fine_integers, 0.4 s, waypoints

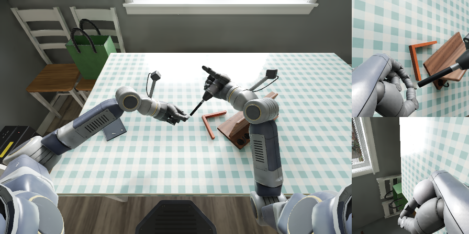R 562 -108 274, 58 77 28, 65 -22 -72, 0, tips 16 21 124, 21 27 114, 6 41 75, -10 38 74, -22 37 73. L 434 -50 144, -37 -87 -31, -74 7 67, 0, tips 18 -38 106, 19 -51 108, 6 -44 66, -10 -41 59, -21 -40 54. Base. Head 0 53. Camera 108 0 597, 60 0 -80, 0 -100 0
56231,-10820,27424,-13730,-466,-11575,0,1553,2135,12396,2119,2661,11365,644,4053,7503,-968,3787,7386,-2197,3674,7261,43406,-4981,14383,15721,-10619,2594,0,1827,-3815,10596,1937,-5085,10783,616,-4408,6590,-961,-4143,5906,-2145,-4050,5365,0,0,0,2,9252

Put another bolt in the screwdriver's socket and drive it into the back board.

55925,-10613,27248,-13783,-443,-11539,0,2455,4764,11609,2497,1170,10059,652,4101,7107,-994,4006,6635,-2112,3930,5963,43416,-4953,14376,15721,-10624,2605,33,1880,-4118,10413,1969,-4883,10682,613,-4411,6584,-966,-4135,5911,-2126,-4059,5380,3,2,-1,-6,9250
